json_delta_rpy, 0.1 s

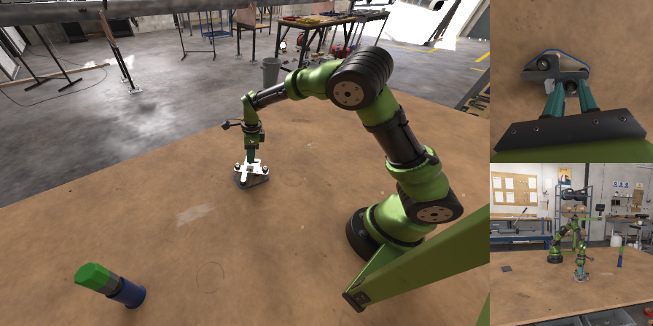R 456 122 67, 0 0 -100, 82 -57 0, 29. Camera 46 452 550, 57 -42 -70, -59 -80 0

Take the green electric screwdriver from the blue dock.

{"arm": {"grip": 0.26}}
